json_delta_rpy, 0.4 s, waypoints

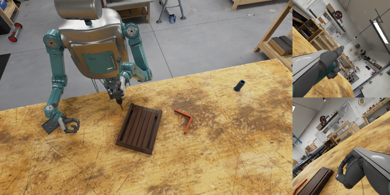R 558 -144 112, 6 98 -20, 100 -7 -5, 0, tips 18 39 106, 19 51 108, 7 44 69. L 567 71 405, 44 -89 8, -90 -44 0, 0, tips 66 -95 80, 21 -32 71, 4 -29 69. Base. Camera 965 223 961, -54 6 -84, 14 99 -3

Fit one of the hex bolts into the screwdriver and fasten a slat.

{"right": {"position": {"x": 14.6, "y": 35.2, "z": 9.9}, "rotation": {"roll": 8.9, "pitch": -1.2, "yaw": 0.9}, "thumb": {"thumb_x": 0.0, "thumb_y": 2.0, "thumb_z": 0.0}, "index": {"index_x": 0.1, "index_y": -2.0, "index_z": -1.5}, "middle": {"middle_x": -0.2, "middle_y": 0.0, "middle_z": -0.3}}, "left": {"position": {"x": 2.4, "y": -96.2, "z": 10.9}, "rotation": {"roll": 0.1, "pitch": -0.4, "yaw": -10.2}, "thumb": {"thumb_x": -1.1, "thumb_y": -1.2, "thumb_z": 0.3}, "index": {"index_x": 1.1, "index_y": -3.7, "index_z": -9.1}, "middle": {"middle_x": 1.0, "middle_y": -4.6, "middle_z": -10.2}}}
